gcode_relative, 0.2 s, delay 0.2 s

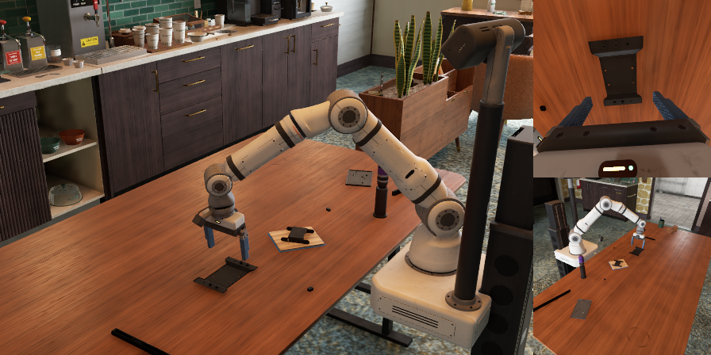R 523 360 82, 1 -14 -99, 100 1 0, 110. Base. Camera -446 1516 930, 54 -75 -39, -81 -58 0

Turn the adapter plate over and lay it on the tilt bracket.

G91 G1 X-0.9 Y-11.4 Z-7.0 A9.2 B0.4 C0.5 S110.0
